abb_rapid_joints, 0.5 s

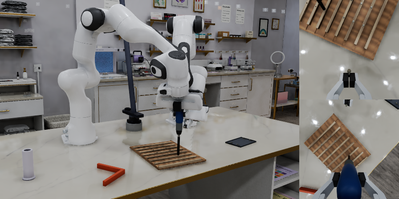R joints 27 13 -2 120 25 55 -122, 540 -83 213, -24 27 -93, 76 65 0, 34. L joints 57 10 -11 148 106 12 50, 391 85 101, 17 -43 -89, -96 -29 -4, 2. Camera 1574 -923 509, -82 54 -17, 55 84 1
T_ROB_R: MoveAbsJ [26.6,12.8,-1.9,120.2,24.6,55.5,-121.6], vmax, fine, tool0;
T_ROB_R: g_MoveTo 34.2;
T_ROB_L: MoveAbsJ [57.0,9.6,-11.0,148.4,105.8,12.0,49.5], vmax, fine, tool0;
T_ROB_L: g_MoveTo 1.9;

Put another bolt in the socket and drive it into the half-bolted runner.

T_ROB_R: MoveAbsJ [26.6,12.8,-1.8,120.5,24.6,54.9,-121.6], vmax, fine, tool0;
T_ROB_R: g_MoveTo 0.4;
T_ROB_L: MoveAbsJ [59.4,18.1,-8.5,136.7,124.6,15.9,40.0], vmax, fine, tool0;
T_ROB_L: g_MoveTo 3.3;
